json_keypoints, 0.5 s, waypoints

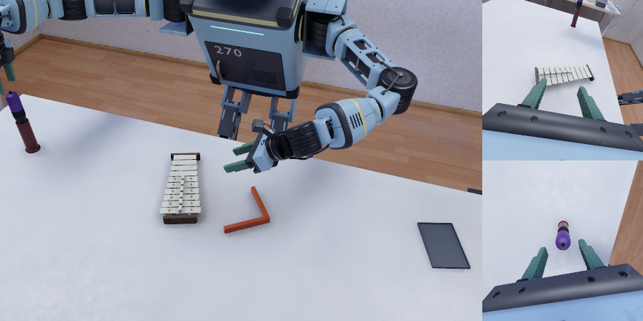R 527 -600 253, 1 -5 -100, -96 -27 0, 60. L 557 129 192, 1 -84 -54, -100 -1 0, 60. Base. Camera 1372 435 965, -70 -25 -67, -33 94 0
{"right": {"points": [525.2, -592.9, 373.2, 565.3, -588.9, 253.3, 488.0, -610.2, 253.5]}, "left": {"points": [555.9, 230.1, 256.7, 516.9, 128.8, 191.6, 597.2, 129.8, 191.5]}, "base": [0.0, 0.0, 0.000]}

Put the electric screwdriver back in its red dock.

{"done": true}
